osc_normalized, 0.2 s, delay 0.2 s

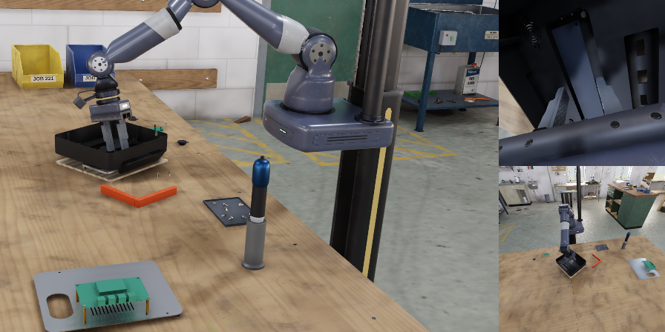R 612 -34 53, -16 23 -96, 54 -80 -28, 43. Base. Camera 1038 1752 664, -39 -86 -33, -92 39 8

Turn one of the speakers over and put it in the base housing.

[-0.002, -0.009, 0.177, -0.078, -0.055, 0.000, -0.10, 0.000, 0.000, 0.000]
